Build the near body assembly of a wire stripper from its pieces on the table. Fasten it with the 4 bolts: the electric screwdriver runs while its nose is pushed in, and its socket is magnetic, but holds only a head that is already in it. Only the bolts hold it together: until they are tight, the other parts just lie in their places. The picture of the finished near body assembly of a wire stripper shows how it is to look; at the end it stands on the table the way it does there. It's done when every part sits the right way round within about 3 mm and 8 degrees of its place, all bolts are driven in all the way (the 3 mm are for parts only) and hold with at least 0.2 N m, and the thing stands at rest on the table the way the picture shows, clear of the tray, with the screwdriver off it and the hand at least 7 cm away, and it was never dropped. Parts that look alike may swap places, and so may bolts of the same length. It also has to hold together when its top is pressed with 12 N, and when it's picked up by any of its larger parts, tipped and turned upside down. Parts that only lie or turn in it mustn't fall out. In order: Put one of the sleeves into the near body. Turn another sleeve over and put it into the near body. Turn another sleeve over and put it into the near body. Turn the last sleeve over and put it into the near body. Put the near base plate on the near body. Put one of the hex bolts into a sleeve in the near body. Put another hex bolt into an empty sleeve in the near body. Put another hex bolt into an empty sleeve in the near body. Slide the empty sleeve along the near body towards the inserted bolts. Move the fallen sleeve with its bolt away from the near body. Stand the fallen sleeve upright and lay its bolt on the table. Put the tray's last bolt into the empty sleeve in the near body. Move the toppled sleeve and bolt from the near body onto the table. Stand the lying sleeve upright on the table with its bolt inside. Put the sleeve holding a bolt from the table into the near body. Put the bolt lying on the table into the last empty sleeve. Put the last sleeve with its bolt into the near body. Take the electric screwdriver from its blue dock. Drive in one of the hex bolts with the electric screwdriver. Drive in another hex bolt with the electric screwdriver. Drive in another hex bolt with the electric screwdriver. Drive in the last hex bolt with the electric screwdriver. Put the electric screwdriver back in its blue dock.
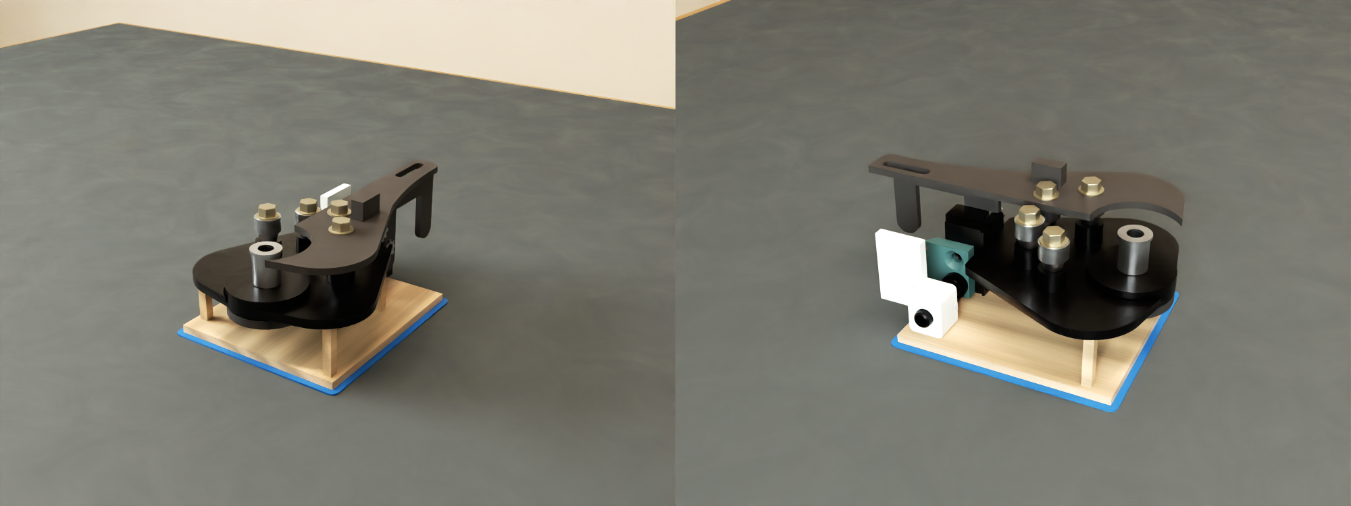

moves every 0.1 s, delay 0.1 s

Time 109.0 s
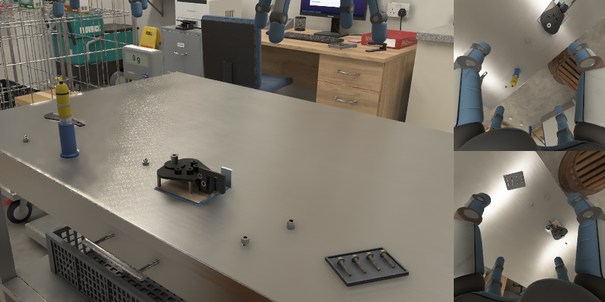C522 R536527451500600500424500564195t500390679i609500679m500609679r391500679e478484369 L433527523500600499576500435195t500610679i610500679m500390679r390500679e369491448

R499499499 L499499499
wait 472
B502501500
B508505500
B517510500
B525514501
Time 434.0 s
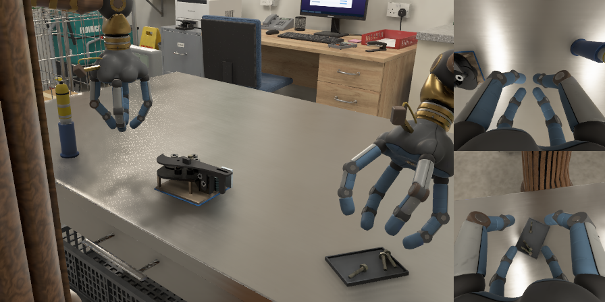C522 R562602419454580461497543590082t500449679i552500679m500551679r448500679e584491356 L437596531500600500400500492028t500524679i524500679m500476679r477501679e347504482

R485505491506504493500t500512500i488500500m500487500r512500500
R486506491505504493500t500513500i487500500m500487500r513500500
R488508492505503494500t500512500i487500500m500487500r512500500
R492510495t500513500i487500500m500487500r513500500
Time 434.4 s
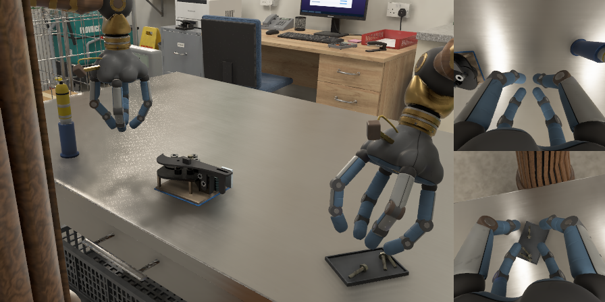C522 R556605416461587470507535593052t500465679i538500679m500536680r462500679e581492345 L437597531500600500400500492028t500524679i524500679m500476679r477501679e348504482

R496512499t500513500i487500500m500486500r513500500
R499514501t500512499i487500499m500487499r513500499
R499513500t500506499i493500499m500493499r507500499
R499507499t500503500i493500499m500495499r506500499
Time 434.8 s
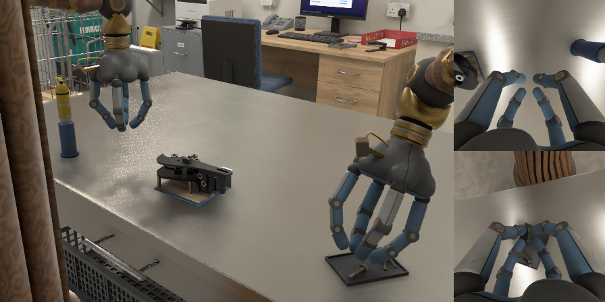C522 R555611416462588472508534594021t500481679i523500679m500521680r477500679e580495346 L437597531500600500400500492028t500524679i524500679m500476679r477501679e348504482

Rt500503499i495500498m500495498r504500498
Rt500509496i487500494m500486493r513500494
Rt500515492i480500488m500478487r520500488
Rt500511494i484500491m500483490r516500491
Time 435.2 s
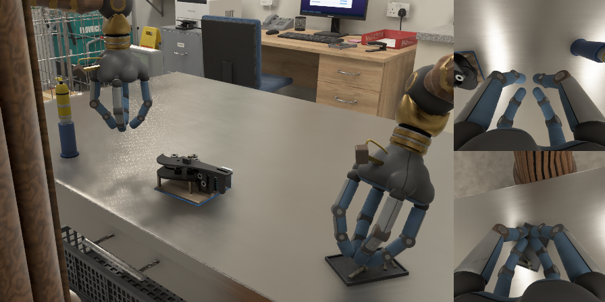C522 R555612416462588472508534594005t500487676i513500676m500512675r486500675e580495346 L437596531500600500400500492028t500524679i524500679m500476679r477501679e348504482

Rt500494503i506500504m500508504r494500504
hold
Rt500494503
hold
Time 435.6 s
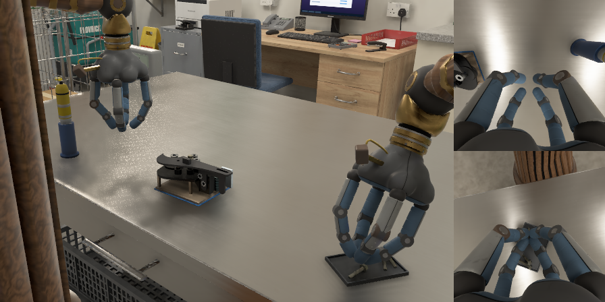C522 R555612416462588472508534594012t500484678i516500678m500516677r484500678e580495346 L437597531500600500400500492028t500524679i524500679m500476679r477501679e348504482

hold
hold
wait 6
R500500499504500502500
R502501497509499505500e498497488
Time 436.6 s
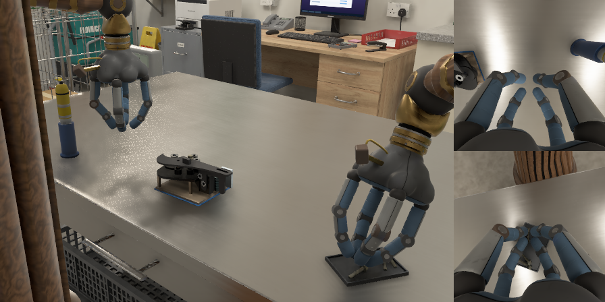C522 R555612416461588474507532595016t500482679i517500679m500518678r482500678e579496345 L437597531500600500400500492028t500524679i524500679m500476679r477501679e348504482

R504502495512498508500e497495484
R504502495513498509500e497496485
R503503496510499507500e498497491
R501504498
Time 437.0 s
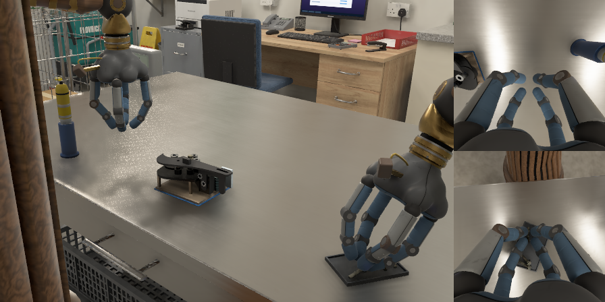C522 R557614414451586487502516599016t500482679i517500679m500518678r482500678e578493339 L437596531500600500400500492028t500524679i524500679m500476679r477501679e348504482

R500505499
R499506500
R498504501497500497500
R495501502492500493500
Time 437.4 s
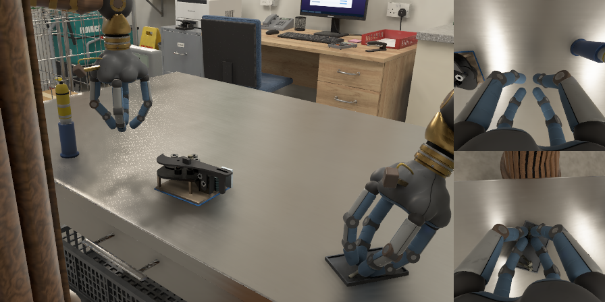C522 R557616415452586486502517598015t500482679i517500679m501518678r482499678e578494340 L437597531500600500400500492028t500524679i524500679m500476679r477501679e348504482

R494499503489500491500m499500501r500501501
R494499504487500491500
R494500503487500490500r500502501
R494500503487500490500
